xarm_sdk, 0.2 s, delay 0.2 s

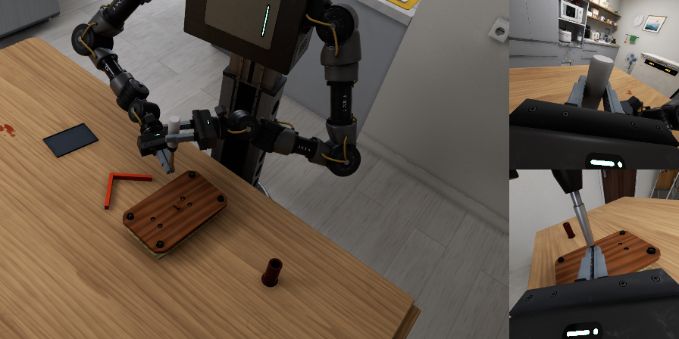R 455 -13 150, 57 79 -21, 81 -58 0, 3. L 468 -15 305, 66 -75 -5, -75 -66 0, 30. Base. Camera 1307 457 1250, -66 -17 -73, -42 89 17
right.set_servo_cartesian([455.1, -13.1, 150.2, -179.2, -77.8, 53.4])
right.set_gripper_position(22)
left.set_servo_cartesian([468.2, -14.8, 305.3, 179.6, -87.2, -48.2])
left.set_gripper_position(235)
base.move(0.0, 0.0, 0.0)

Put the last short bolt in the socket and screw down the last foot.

right.set_servo_cartesian([454.4, -13.4, 153.6, -179.4, -77.9, 53.6])
right.set_gripper_position(0)
left.set_servo_cartesian([468.1, -14.8, 305.8, 179.6, -87.2, -48.2])
left.set_gripper_position(0)
